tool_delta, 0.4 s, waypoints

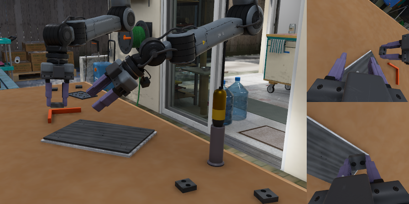R -302 262 975, -4 99 -16, -92 -10 -38, 38. L -161 223 871, -77 64 -3, -38 -42 82, 56. Base. Camera 400, 0 26 97, 100 -1 0

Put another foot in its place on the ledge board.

R483512544505489554462 L483435475536463519500
